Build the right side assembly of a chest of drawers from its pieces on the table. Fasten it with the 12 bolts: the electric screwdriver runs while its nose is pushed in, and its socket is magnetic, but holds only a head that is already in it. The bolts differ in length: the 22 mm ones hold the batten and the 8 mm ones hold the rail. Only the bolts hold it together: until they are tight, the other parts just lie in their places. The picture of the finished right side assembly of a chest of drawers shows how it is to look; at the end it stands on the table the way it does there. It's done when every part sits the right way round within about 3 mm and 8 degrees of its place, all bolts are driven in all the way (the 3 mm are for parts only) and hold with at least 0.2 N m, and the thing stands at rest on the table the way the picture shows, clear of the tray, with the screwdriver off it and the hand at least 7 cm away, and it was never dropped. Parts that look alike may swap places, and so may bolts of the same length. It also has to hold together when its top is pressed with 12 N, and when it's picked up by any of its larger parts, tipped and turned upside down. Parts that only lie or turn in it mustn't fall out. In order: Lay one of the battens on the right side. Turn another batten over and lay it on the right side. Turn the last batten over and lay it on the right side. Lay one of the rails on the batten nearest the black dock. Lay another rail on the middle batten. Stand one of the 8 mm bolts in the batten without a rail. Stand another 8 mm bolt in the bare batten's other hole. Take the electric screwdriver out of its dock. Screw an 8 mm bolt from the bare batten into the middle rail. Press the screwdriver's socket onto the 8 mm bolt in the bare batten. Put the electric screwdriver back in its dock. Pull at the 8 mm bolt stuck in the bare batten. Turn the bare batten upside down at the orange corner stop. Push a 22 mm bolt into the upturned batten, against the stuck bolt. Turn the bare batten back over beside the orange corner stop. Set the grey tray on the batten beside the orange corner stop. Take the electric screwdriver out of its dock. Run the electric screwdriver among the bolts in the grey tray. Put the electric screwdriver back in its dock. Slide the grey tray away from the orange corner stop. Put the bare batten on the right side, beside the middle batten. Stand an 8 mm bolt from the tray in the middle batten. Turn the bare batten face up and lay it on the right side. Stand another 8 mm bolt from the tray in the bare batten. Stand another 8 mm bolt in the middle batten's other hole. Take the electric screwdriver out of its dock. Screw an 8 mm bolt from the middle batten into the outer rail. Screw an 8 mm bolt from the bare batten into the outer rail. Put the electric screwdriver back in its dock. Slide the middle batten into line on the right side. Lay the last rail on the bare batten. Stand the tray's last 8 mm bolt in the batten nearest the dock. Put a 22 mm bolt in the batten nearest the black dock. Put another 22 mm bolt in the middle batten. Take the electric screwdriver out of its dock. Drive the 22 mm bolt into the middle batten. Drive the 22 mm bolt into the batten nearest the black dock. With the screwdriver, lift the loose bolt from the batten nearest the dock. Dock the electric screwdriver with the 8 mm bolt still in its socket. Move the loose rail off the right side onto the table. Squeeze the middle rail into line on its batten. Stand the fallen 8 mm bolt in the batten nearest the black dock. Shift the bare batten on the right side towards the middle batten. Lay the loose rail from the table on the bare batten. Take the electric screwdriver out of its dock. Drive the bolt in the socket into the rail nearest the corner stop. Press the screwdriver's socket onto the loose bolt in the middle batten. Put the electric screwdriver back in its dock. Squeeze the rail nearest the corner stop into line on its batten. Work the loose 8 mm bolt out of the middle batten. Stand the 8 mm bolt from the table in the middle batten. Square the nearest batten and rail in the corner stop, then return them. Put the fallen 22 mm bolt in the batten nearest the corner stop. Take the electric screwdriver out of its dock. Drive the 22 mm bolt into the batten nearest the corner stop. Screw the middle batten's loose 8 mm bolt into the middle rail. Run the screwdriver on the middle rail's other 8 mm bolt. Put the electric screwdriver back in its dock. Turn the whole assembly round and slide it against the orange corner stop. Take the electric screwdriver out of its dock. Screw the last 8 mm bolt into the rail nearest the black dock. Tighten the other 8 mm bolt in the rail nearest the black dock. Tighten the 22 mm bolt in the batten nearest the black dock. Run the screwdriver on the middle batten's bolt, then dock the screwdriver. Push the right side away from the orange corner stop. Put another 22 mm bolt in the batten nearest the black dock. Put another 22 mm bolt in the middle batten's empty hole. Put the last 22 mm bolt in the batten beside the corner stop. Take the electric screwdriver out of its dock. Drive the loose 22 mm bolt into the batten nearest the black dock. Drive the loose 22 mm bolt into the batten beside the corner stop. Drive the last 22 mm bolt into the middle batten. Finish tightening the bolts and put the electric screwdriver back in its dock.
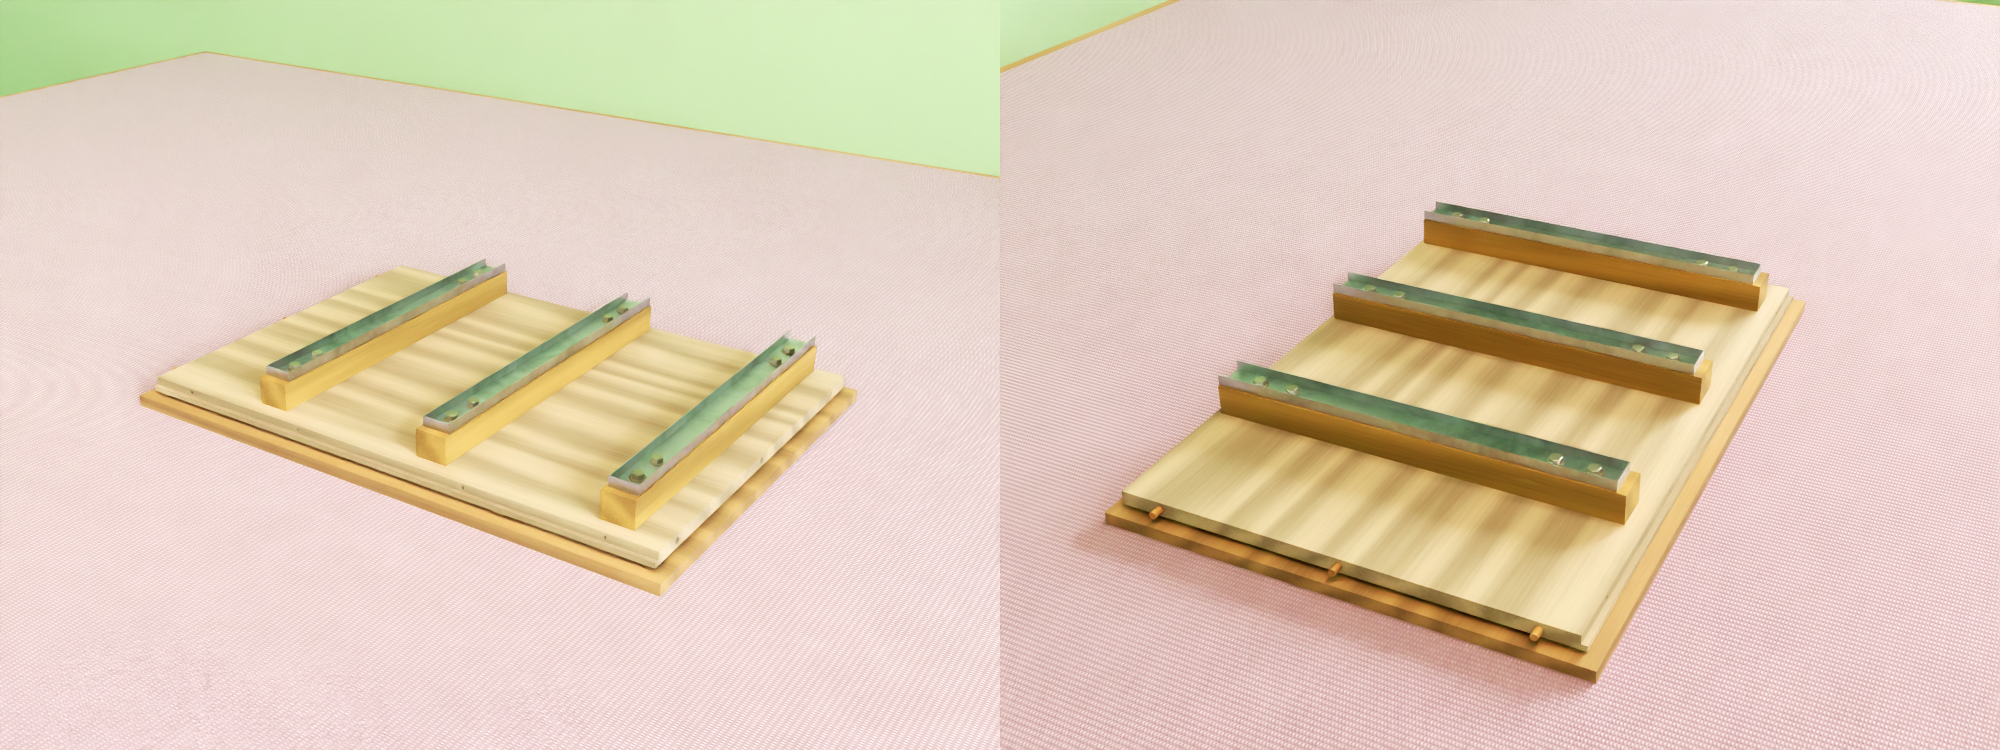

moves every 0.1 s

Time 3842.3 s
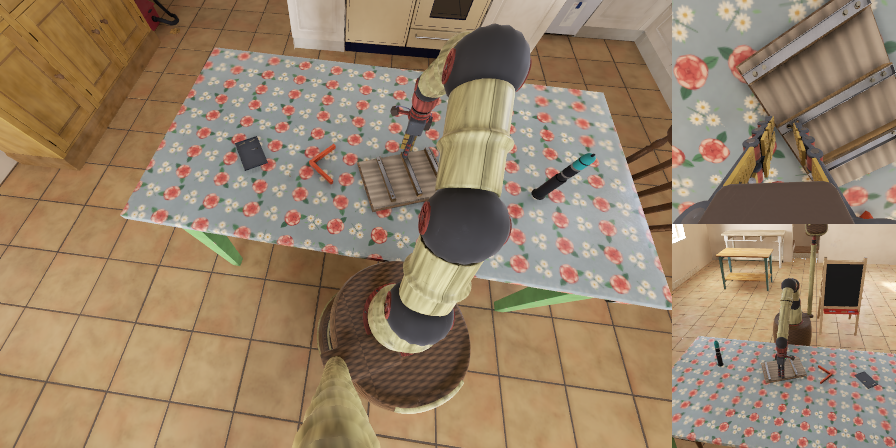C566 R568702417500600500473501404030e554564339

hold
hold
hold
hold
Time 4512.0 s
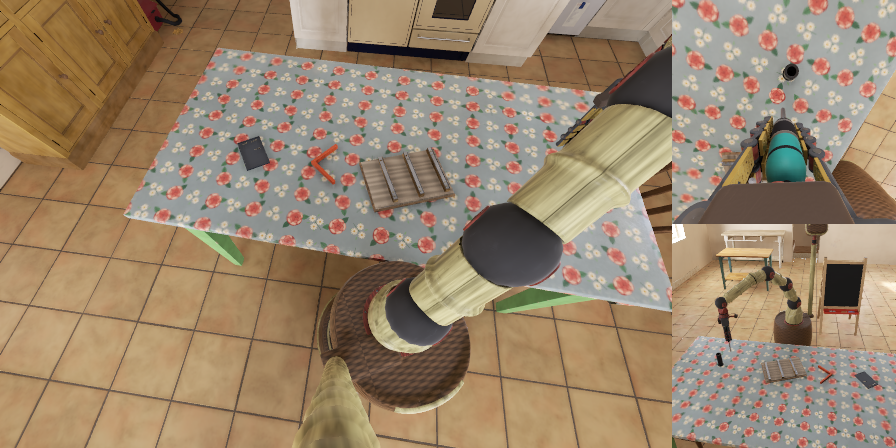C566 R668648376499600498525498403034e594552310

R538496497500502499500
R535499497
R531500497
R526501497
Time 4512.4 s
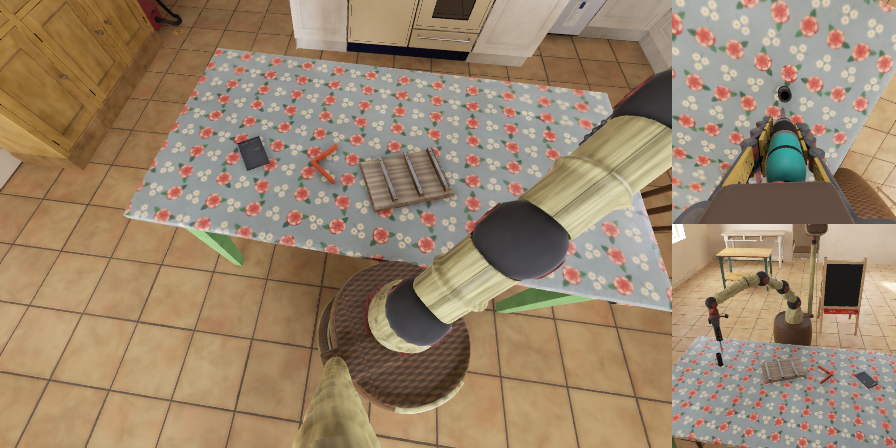C566 R686648375499600498522498403034e604561313

R520500498
R512499498
R506497498
hold
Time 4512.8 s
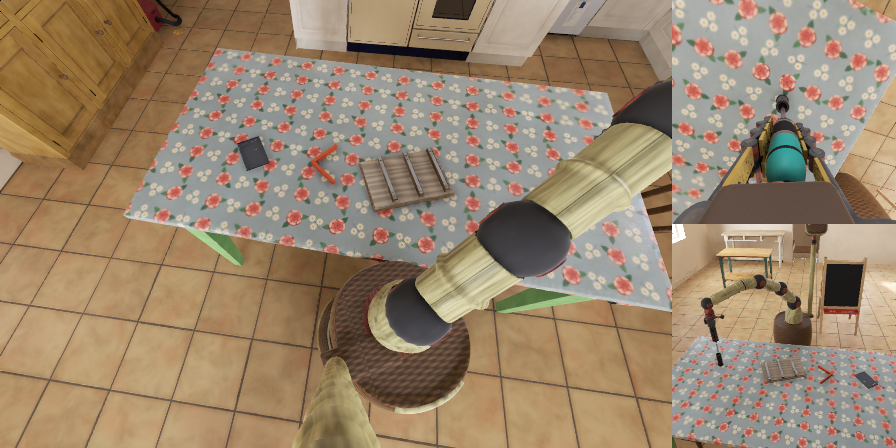C566 R692649375500600498522498403034e608565314

hold
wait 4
R499497498
hold
hold
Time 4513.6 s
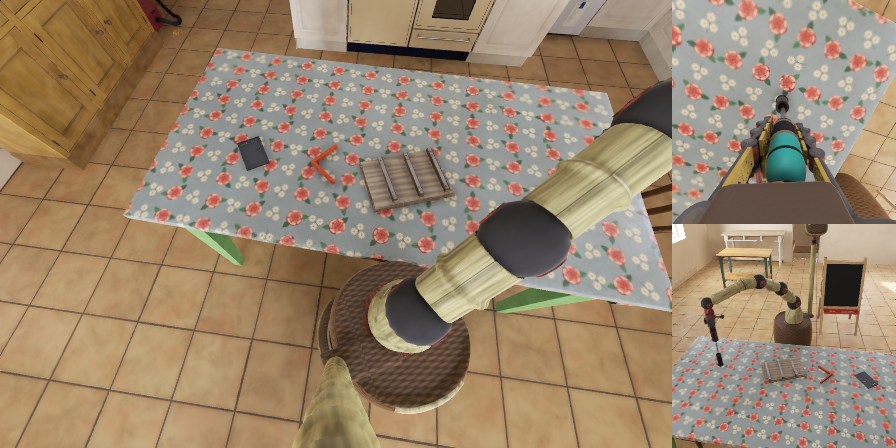C566 R692649375500600498522498403034e608565314

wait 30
R499498499
R500499499
R500502498
R500506498
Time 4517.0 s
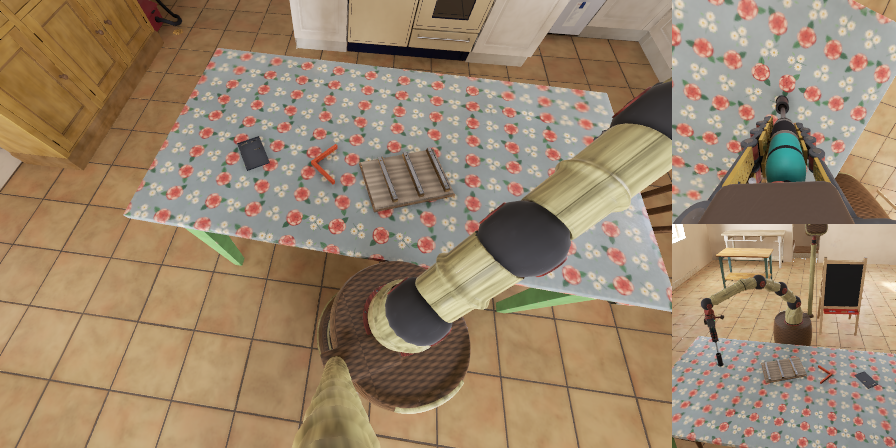C566 R693650375500600498522498403034e609566314

R500512498
R500518499
R499523499
R498525499
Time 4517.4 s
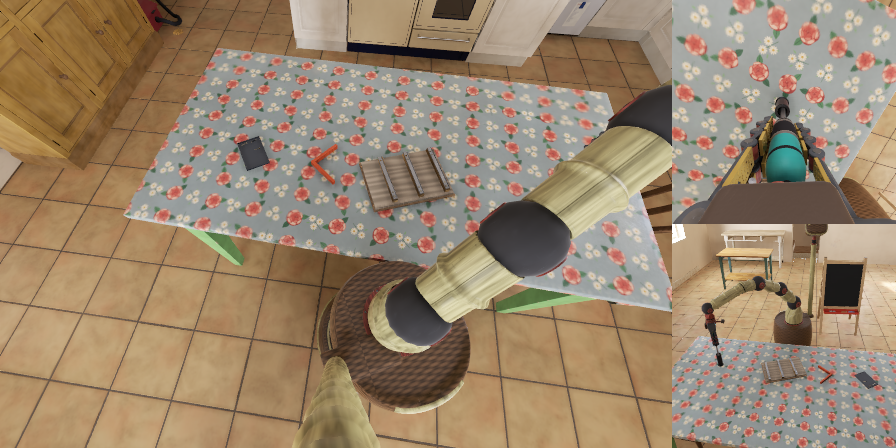C566 R693660375500600498522498403034e610568315

R498525499
R499523499
R499521498
R499518498
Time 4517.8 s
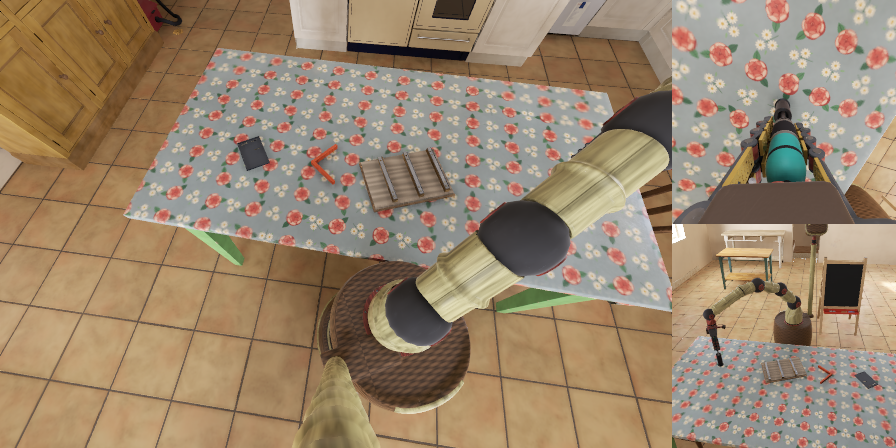C566 R693669375500600498522498403034e611571316

R498515499
R499513499
R499511499
R499509498
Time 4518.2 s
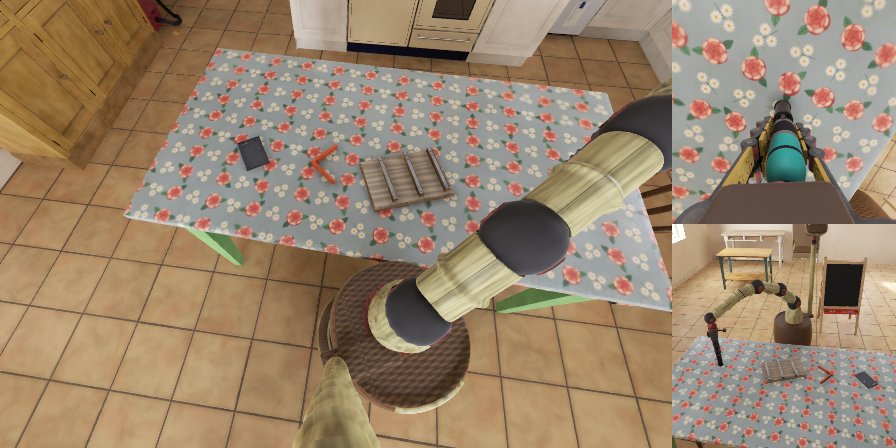C566 R693677375500600498522498403034e612574317

R500506499
R500503499
R499501499
R499501498
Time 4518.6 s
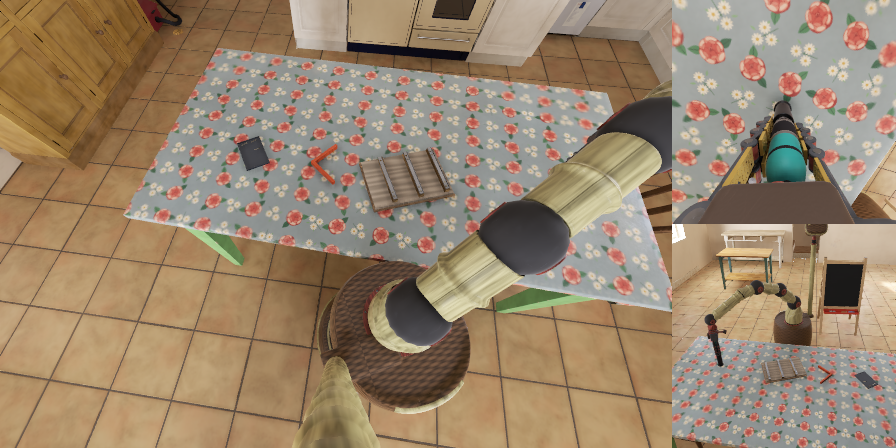C566 R693680375500600498522498403034e613575317

R499500498
hold
hold
R499498498
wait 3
R499499498500500500518
hold
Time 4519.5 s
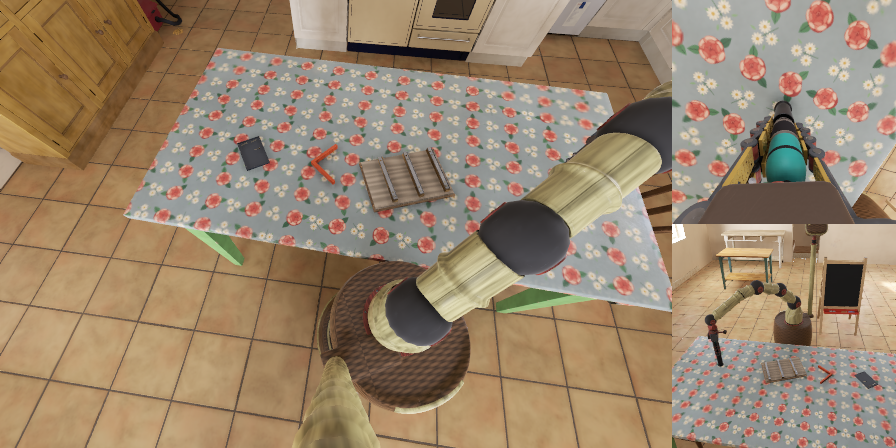C566 R693681375500600498522498403034e613575317

hold
hold
hold
hold
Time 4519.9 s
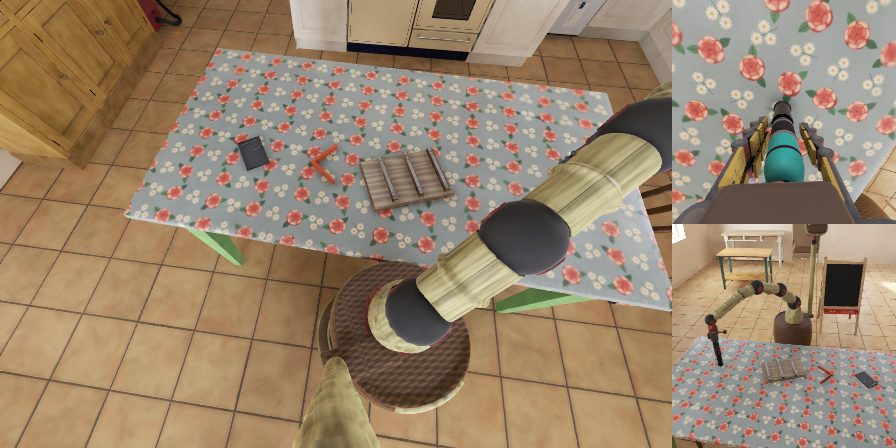C566 R693681375500600498522498403052e613575318

hold
hold
hold
R499494498
R499489498
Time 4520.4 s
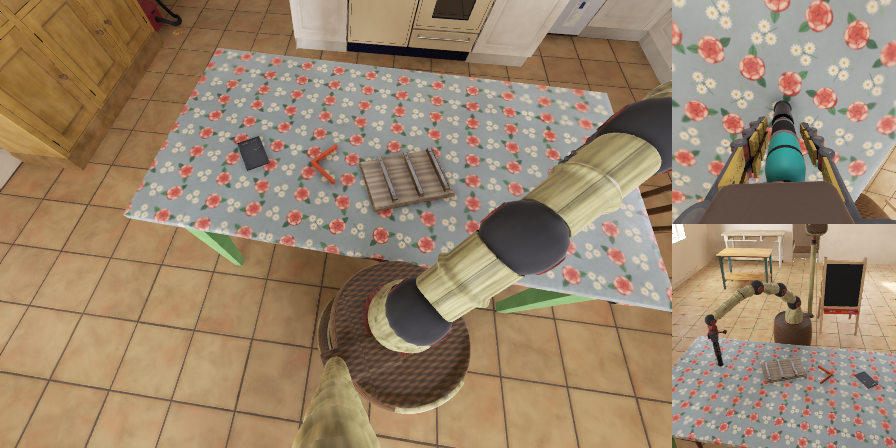C566 R693680375500600498522498403052e613575317

R500481499
R500474500
R500464500
R499458499
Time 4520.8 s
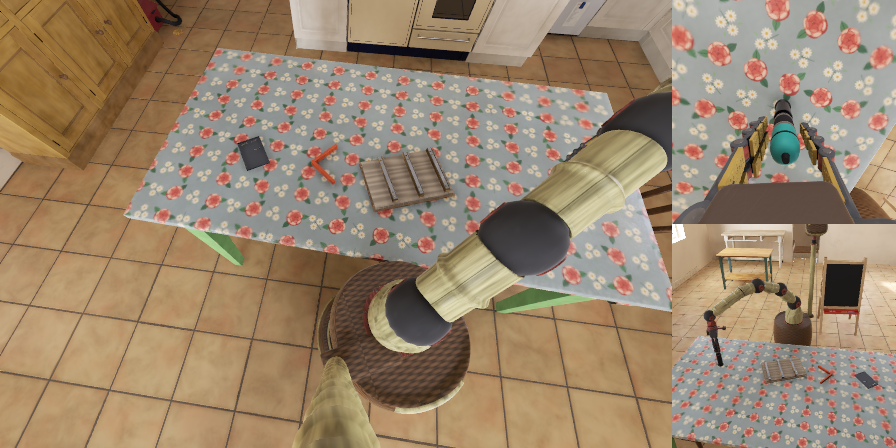C566 R693670375500600498522498403052e611572316

R499456498
R499457498
R500461498
R500468499
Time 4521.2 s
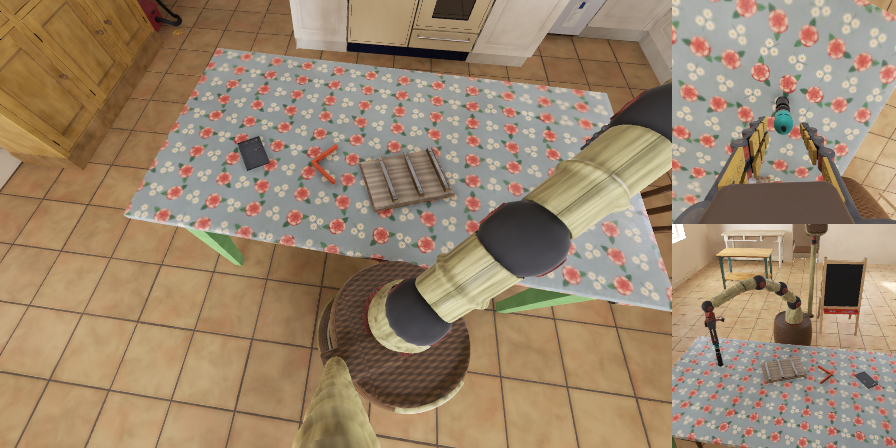C566 R693653375500600498522498403052e609566315

R499478499
R499485499
R499491498
hold
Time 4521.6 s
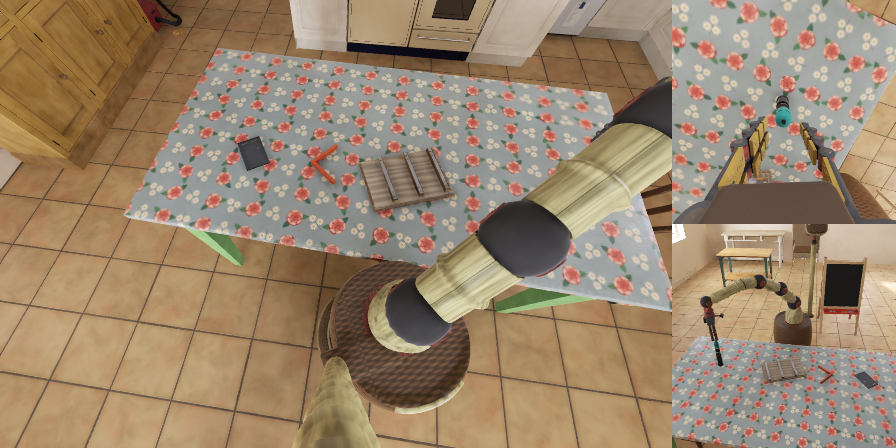C566 R693646375500600498522498403052e609565314

hold
hold
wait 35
R497497499500500500480
R493496499500498500500
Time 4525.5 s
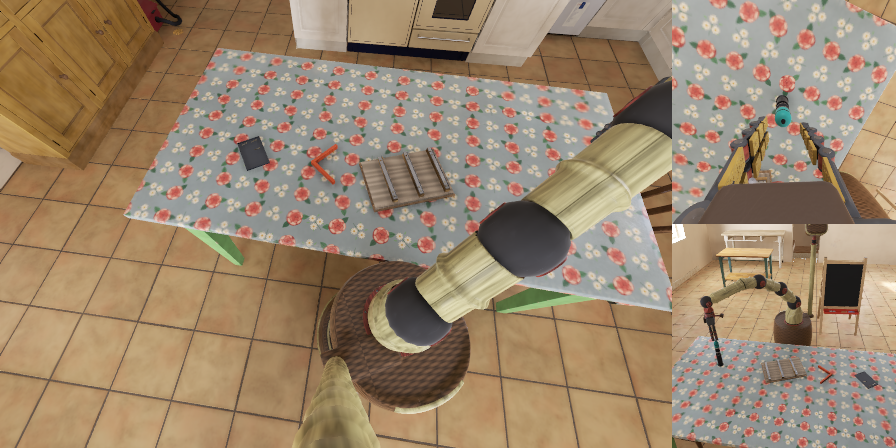C566 R693646375500600498522498403052e609565314

R486495500500495500500
R476494502500492500500
R466492505500489500500
R457492506500486500500
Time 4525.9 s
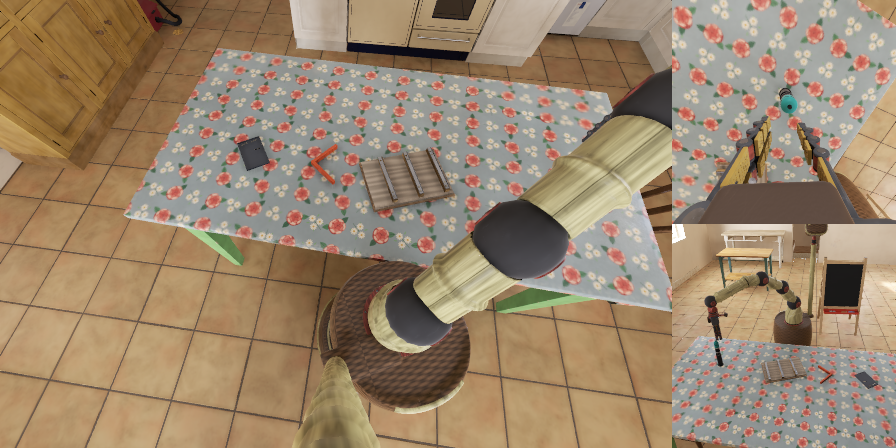C566 R683645377500600498533498406037e602559313

R452495506500483500500
R451501506501482500500
R451508506501482500500
R452515506500482501500
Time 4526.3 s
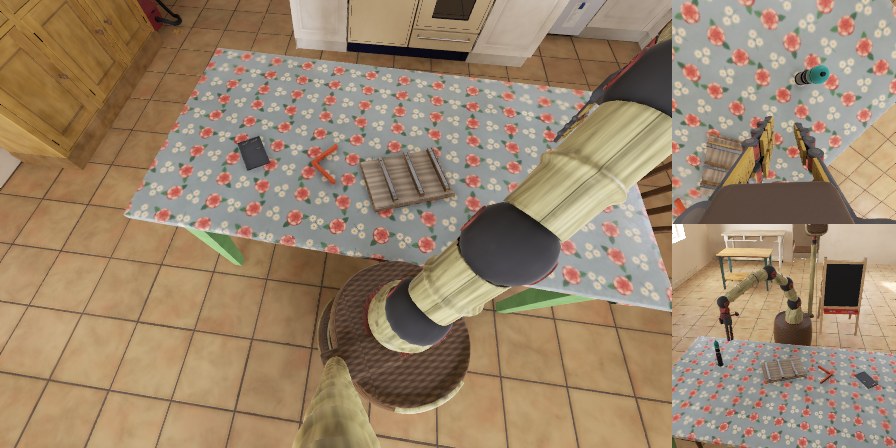C566 R663646380502600499556498417032e589549310

R452519507500482501500
R452521507500482501500
R452520507501482501500
R453520506501483501500
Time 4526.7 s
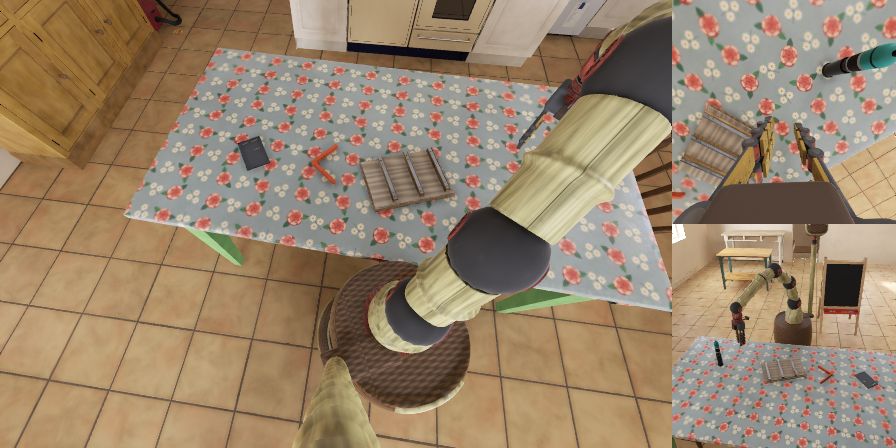C566 R643655384502600499576498435032e579546310

R454520506500483501500
R454521506500482501500
R455522506501482500500
R454522506501482500500
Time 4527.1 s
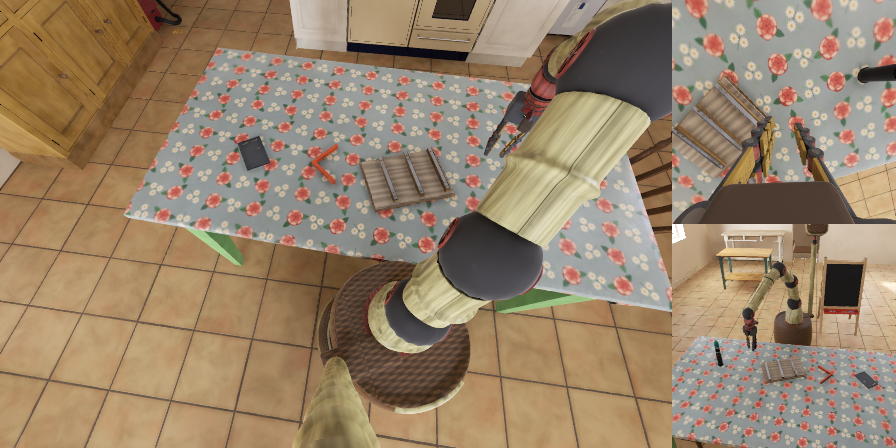C566 R624665387502600499590498457032e572544311

R453521507501482501500
R453521508500482501500
R453521508500482501500
R453521507501482501500
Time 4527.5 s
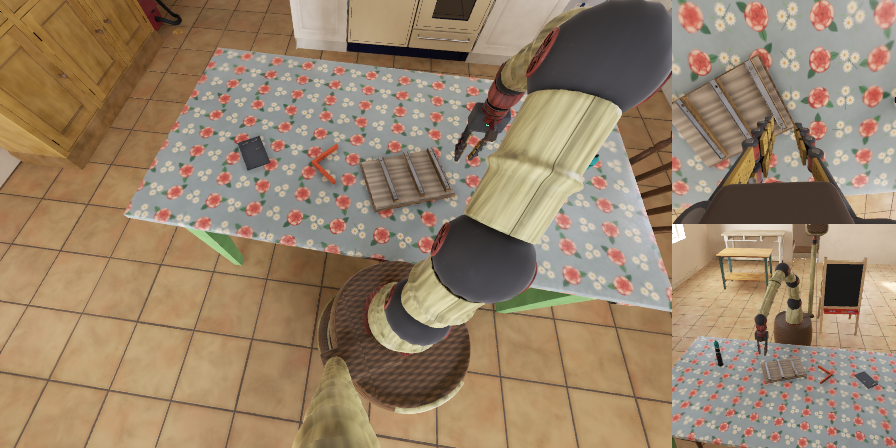C566 R604675391502600500599498483032e565545314

R454521507501482501500
R454521505501483501500
R457520506501484501500
R463520504500485501500
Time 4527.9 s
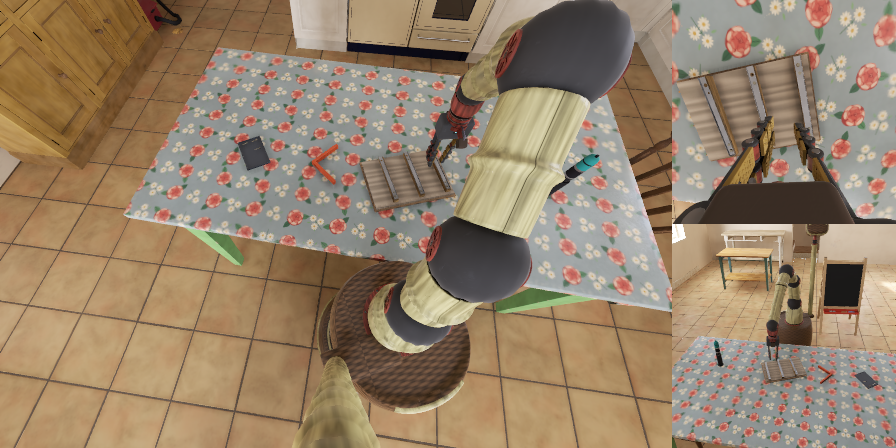C566 R585685394502600501600498509032e559547317

R470521503500488501500
R479518502501492501500
R486514500501496501500
R494510499
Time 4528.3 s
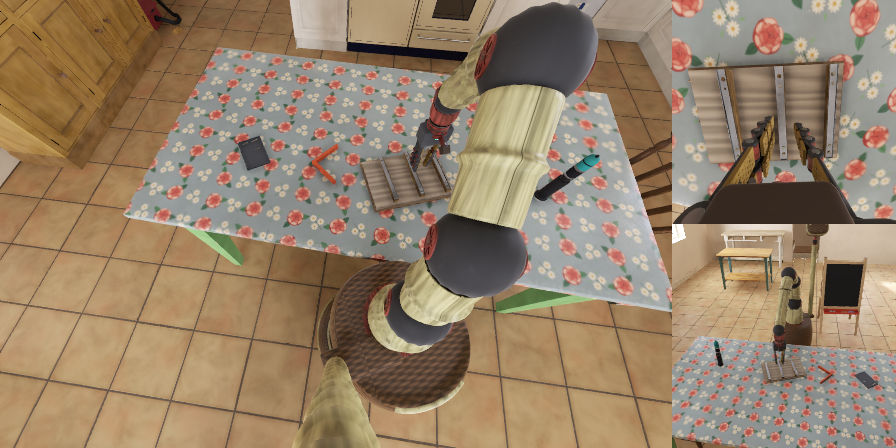C566 R575693395501600501598499522032e556550322

R498507499
R499503499
R499500499
hold
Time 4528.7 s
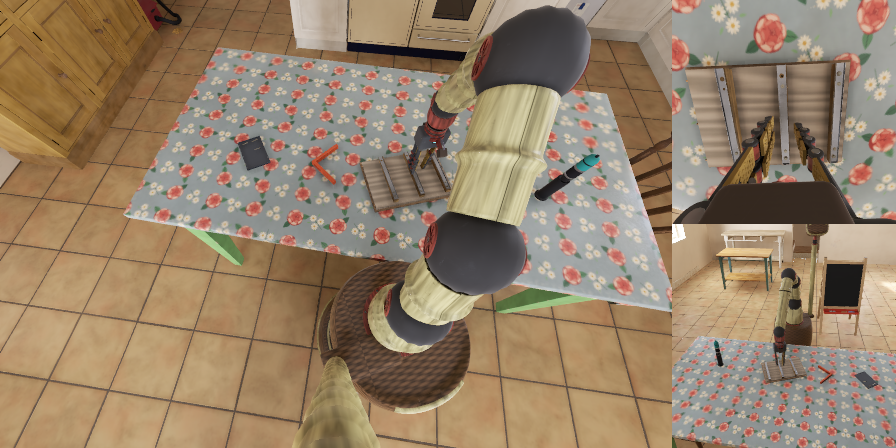C566 R574696395501600501598499522032e556551323

hold
R500499499500499500500
hold
R499498499
hold
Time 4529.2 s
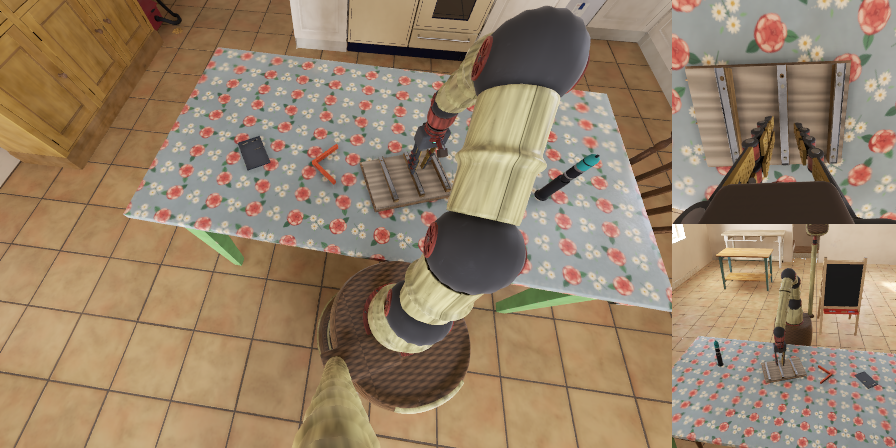C566 R575696395501600501597499523032e556552323

hold
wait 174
R500499499
R500501499
R500503499
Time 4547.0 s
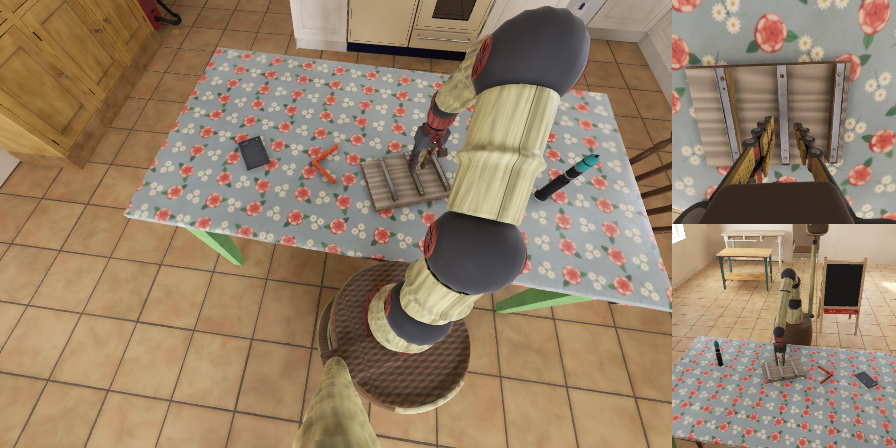C566 R575696395501600501597499523032e556552323

R499506499
R499510499500500500496
R500513499
R500513499
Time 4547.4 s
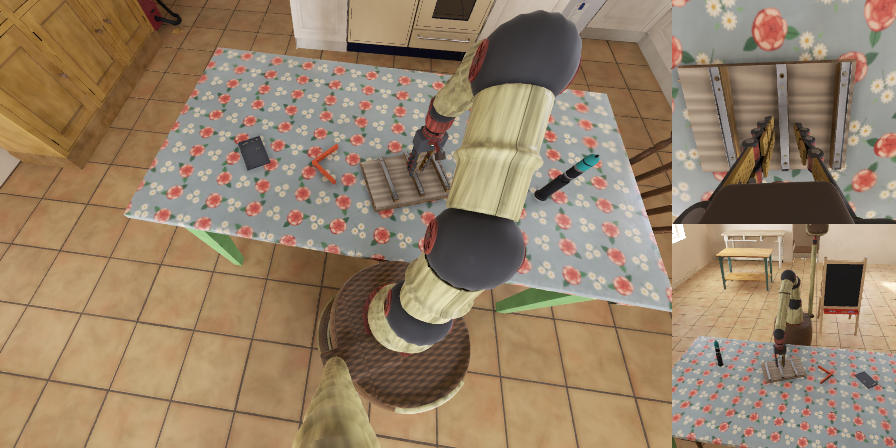C566 R575701395500600501597499523032e557554326

R500510499501500500506
R500508499
R499506499
R499505499500500500515
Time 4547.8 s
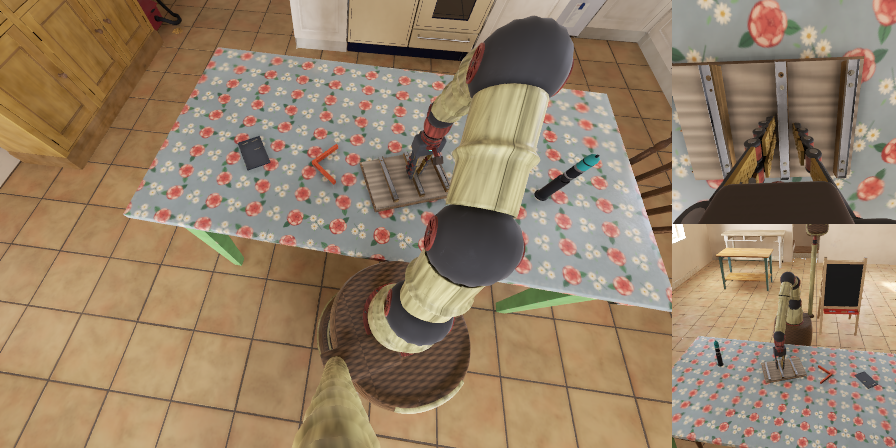C566 R575705395500600501597499523028e558556328

R499502499
R499500499500500499495
hold
hold
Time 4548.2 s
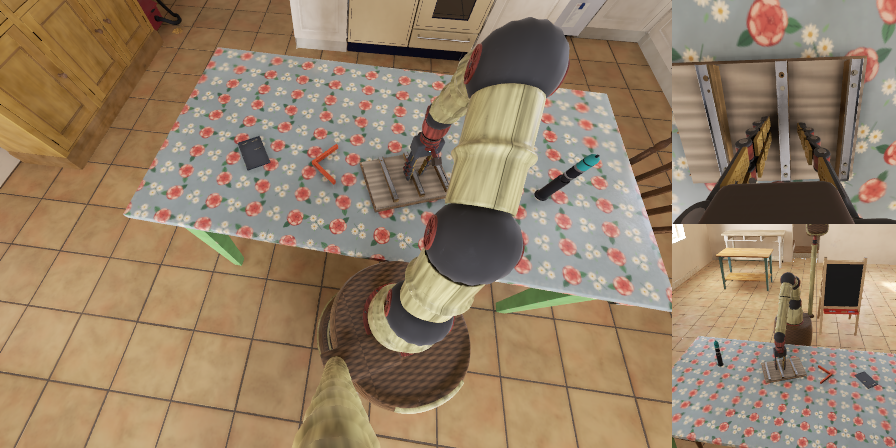C566 R574706395501600501597499522043e557557329

hold
R500498499500500500460
hold
hold
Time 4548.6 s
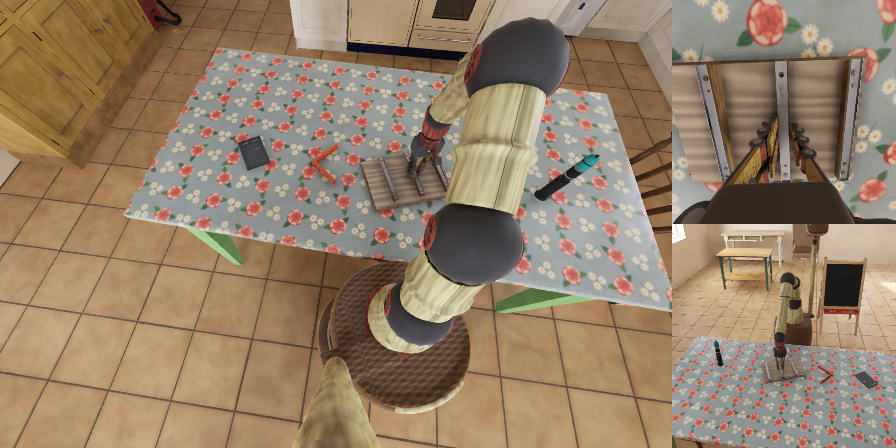C566 R575706395501600501597499522017e557557329

hold
hold
hold
hold
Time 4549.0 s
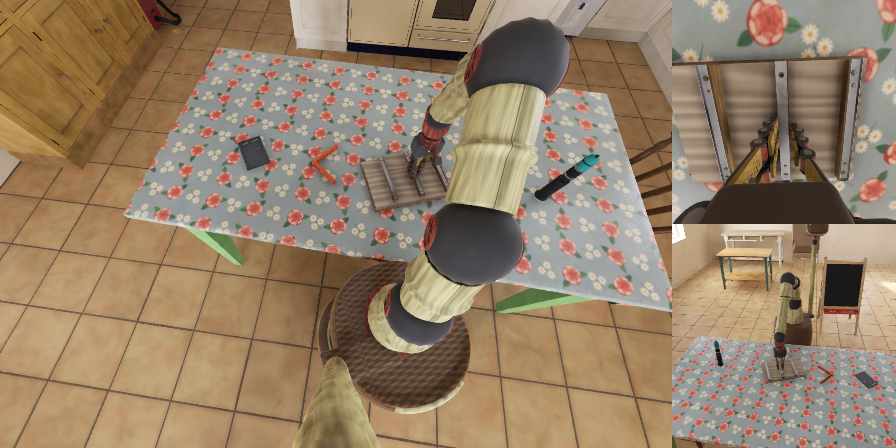C566 R575706395501600501597499522016e558557329

hold
hold
hold
hold
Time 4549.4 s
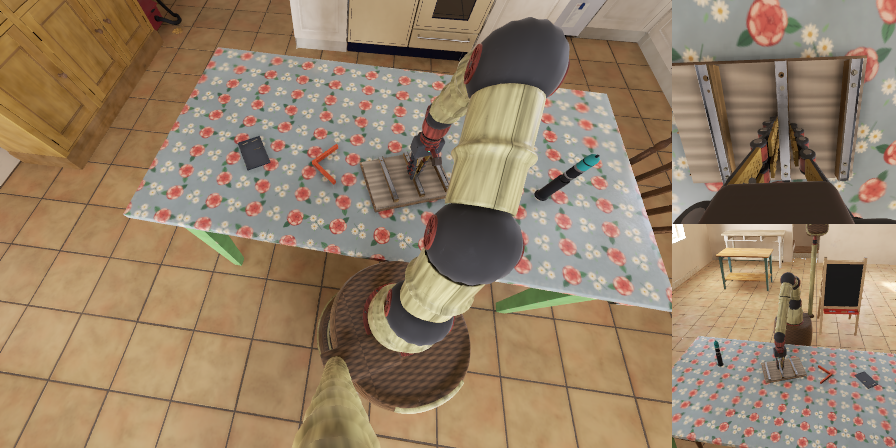C566 R575706395501600501597499522016e558557329

hold
hold
hold
R499499499500499500500
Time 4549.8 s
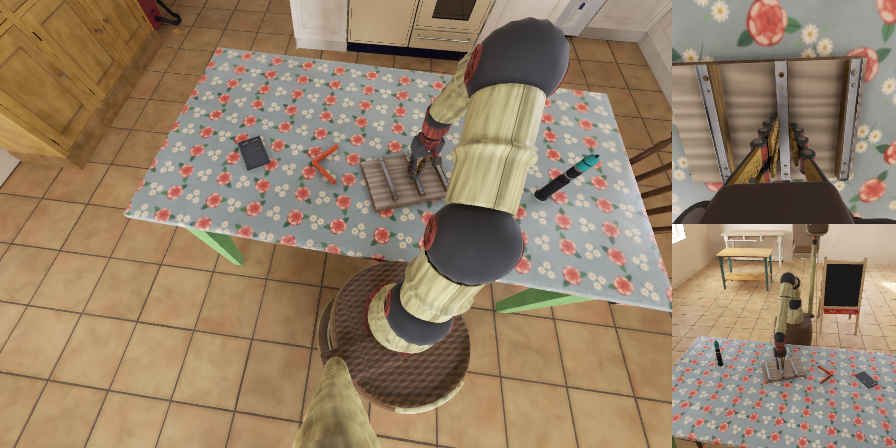C566 R575706395501600501597499522016e558557329

R498499500500497500500
R498498500500495500500
R497498501500492500500
R496498501501490500500
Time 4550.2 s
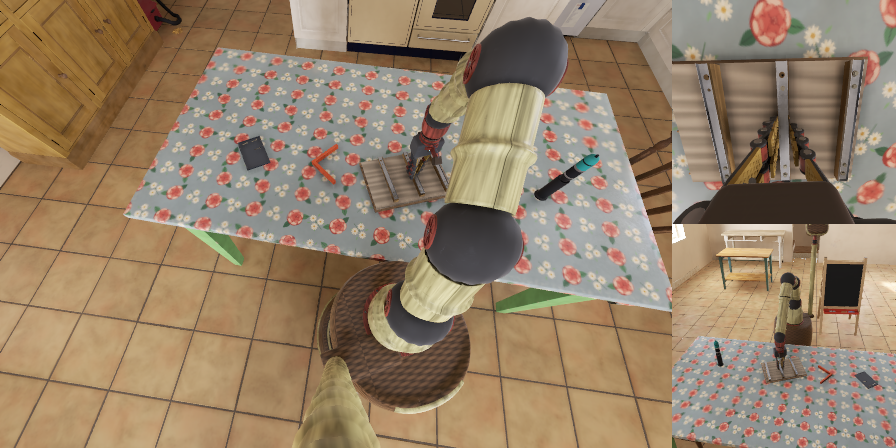C566 R574706396501600501597499526016e557557329

R497498500501488500500
R497498500500486500500
R496498501499483501500
R496498502500482501500
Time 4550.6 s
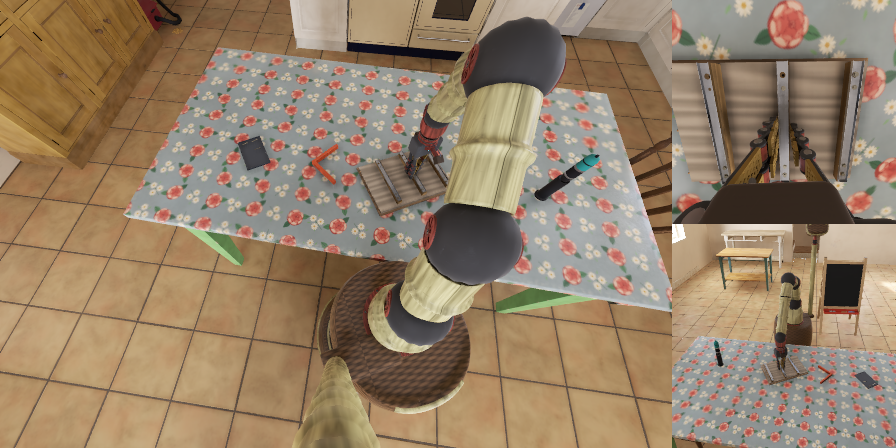C566 R573706397501600501591499541016e557557329

R496498502500484500500
R496498502500484500500
R496498501500483500500
R495498501500484500500
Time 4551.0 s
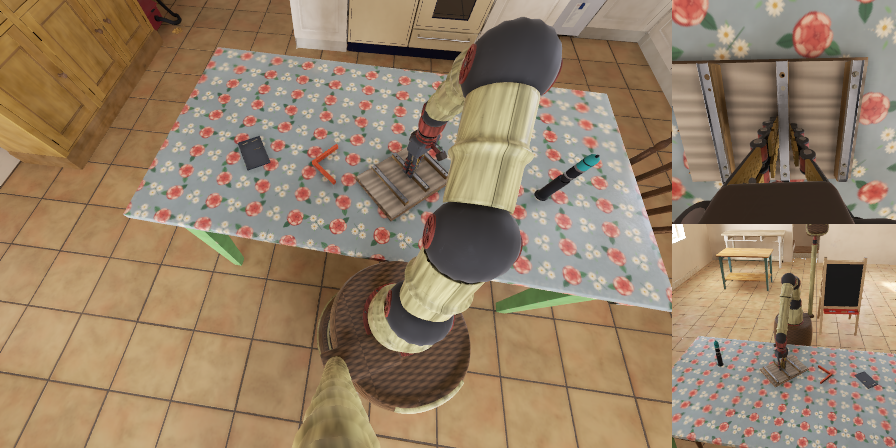C566 R571706398500600501580499561016e556558330

R495498502500484500500
R494498502500484500500
R494498502500484500500
R493498501501484500500
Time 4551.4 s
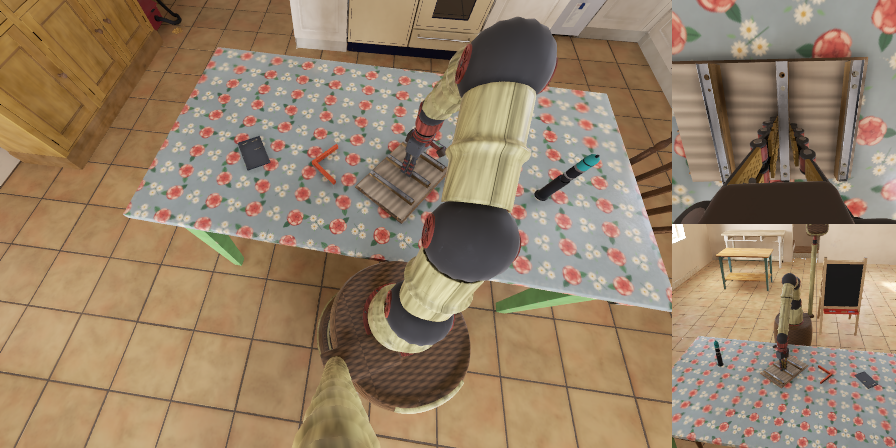C566 R569706399500600501565499576016e555558330

R493498501501484500500
R493498502500484500500
R493498502500483500500
R492498501500484500500
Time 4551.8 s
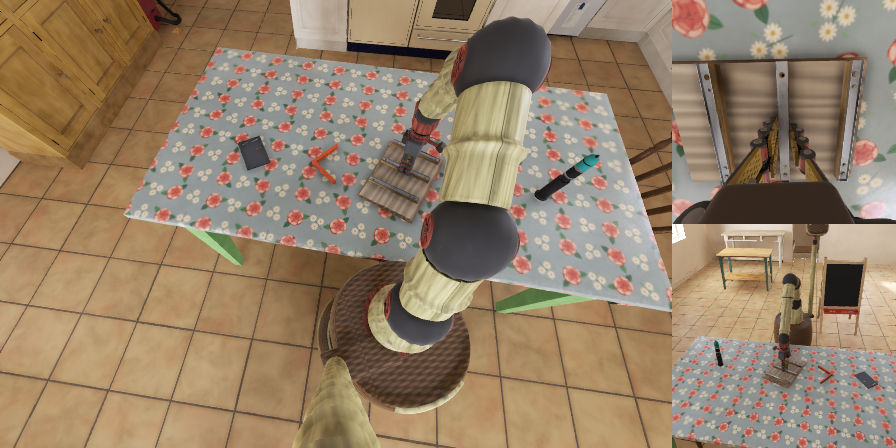C566 R566706400500600501546499589016e554558331

R491497501500484500500
R490497501500484500500
R491497501500484500500
R491498500500484500500
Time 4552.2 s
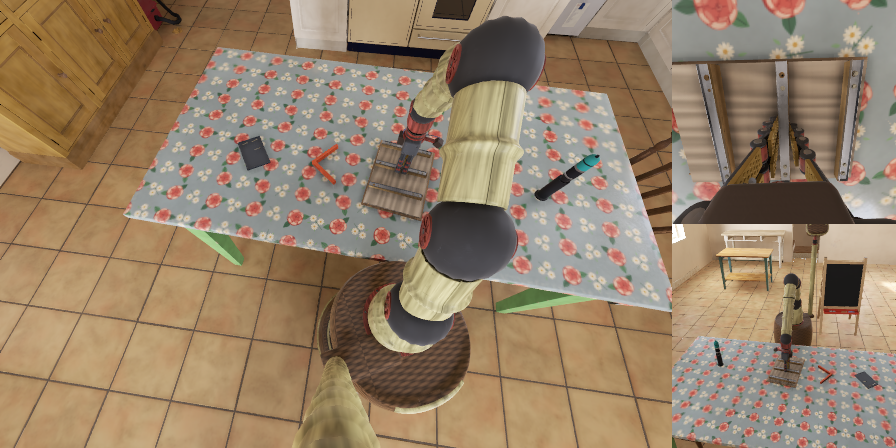C566 R562706401500600501529499596016e552558331

R491498500500484499500
R491499501500484499500
R489498503501484500500
R490498502501483501500
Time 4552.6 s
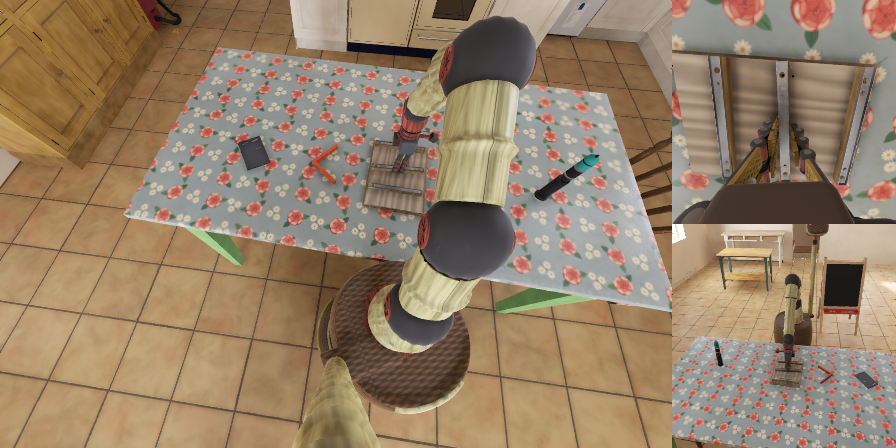C566 R559706401501600500508500600016e550558332

R490497500501483501500
R490497500501483501500
R490497500501484501500
R490498501501484501500
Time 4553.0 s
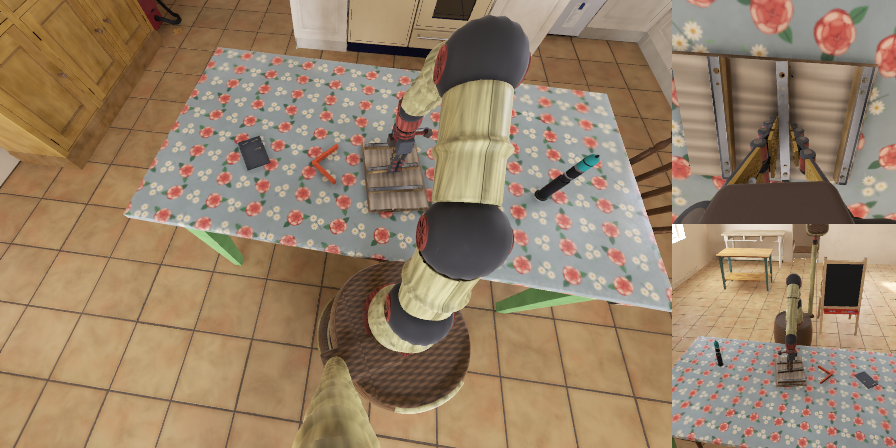C566 R554706402501600501483499598016e548558332

R490498500501484501500
R489498500501484501500
R488498500501484501500
R488498500500483501500
